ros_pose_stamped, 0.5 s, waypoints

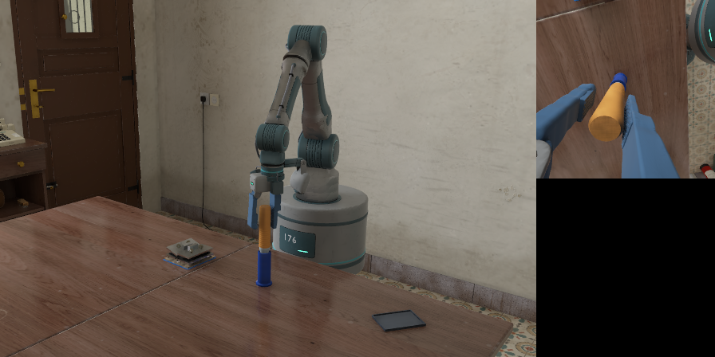R 472 105 944, 0 -1 -100, -85 52 0, 46. Base. Camera 1752 979 1505, -79 -55 -27, -57 82 1
pose: {position: {x: 0.4722, y: 0.1053, z: 0.9444}, orientation: {x: 0.488, y: -0.873, z: 0.003, w: 0.004}}
gripper: {position: 0.0463}
base: {forward: 0.0000, left: 0.0000, turn_left: 0.000}

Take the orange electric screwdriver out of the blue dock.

pose: {position: {x: 0.4724, y: 0.1049, z: 0.9429}, orientation: {x: 0.492, y: -0.871, z: 0.002, w: 0.007}}
gripper: {position: 0.0063}
base: {forward: 0.0001, left: -0.0001, turn_left: -0.001}
